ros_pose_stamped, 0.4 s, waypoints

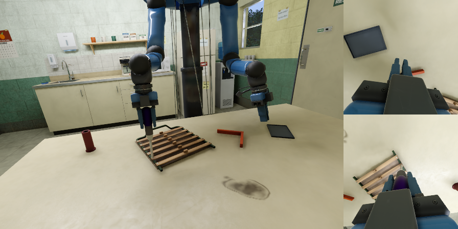R 645 -249 174, 13 2 -99, 18 -98 0, 37. L 522 261 114, 19 18 -96, 70 -71 0, 11. Base. Camera 1224 -130 412, -94 -4 -33, -2 100 -8
right_pose: {position: {x: 0.6452, y: -0.2491, z: 0.1742}, orientation: {x: -0.994, y: -0.090, z: -0.065, w: 0.006}}
right_gripper: {position: 0.0369}
left_pose: {position: {x: 0.5218, y: 0.2613, z: 0.1136}, orientation: {x: -0.916, y: -0.377, z: -0.124, w: 0.049}}
left_gripper: {position: 0.0106}
base: {forward: 0.0000, left: 0.0000, turn_left: 0.000}

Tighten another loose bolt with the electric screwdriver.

right_pose: {position: {x: 0.6448, y: -0.2489, z: 0.1656}, orientation: {x: -0.994, y: -0.090, z: -0.064, w: 0.006}}
right_gripper: {position: 0.0271}
left_pose: {position: {x: 0.5228, y: 0.2611, z: 0.1132}, orientation: {x: -0.916, y: -0.377, z: -0.124, w: 0.049}}
base: {forward: 0.0001, left: 0.0000, turn_left: 0.000}
